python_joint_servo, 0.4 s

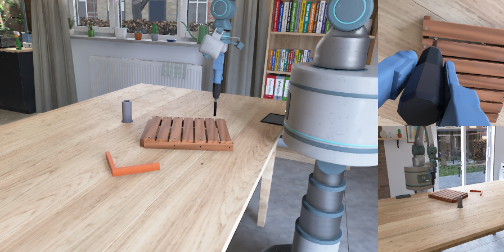R joints -1 29 132 1 18 -14, 431 10 199, 3 1 -100, -22 97 0, 29. Torso joints 285. Base. Camera 65 1122 405, 37 -87 -32, -92 -40 3
arm.servo_j([-0.021, 0.501, 2.302, 0.026, 0.307, -0.241])
arm.gripper.move(0.029)
torso.move(0.285)
base.move(0.000, 0.000, 0.000)

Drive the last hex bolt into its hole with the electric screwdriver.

arm.servo_j([-0.018, 0.529, 2.315, 0.031, 0.265, -0.249])
arm.gripper.move(0.000)
